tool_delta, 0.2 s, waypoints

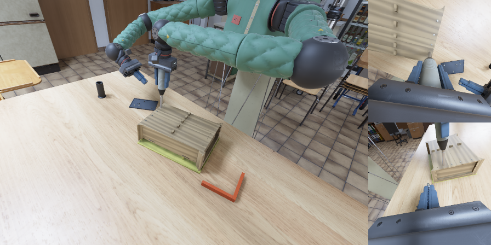R -162 451 871, 76 51 -40, -46 0 -89, 2. L -62 388 743, -2 100 -2, -88 0 47, 37. Base. Camera 621, 6 63 78, 100 -9 0

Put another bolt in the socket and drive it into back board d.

R505500510499502500499 L499500503500499500490 B500500500
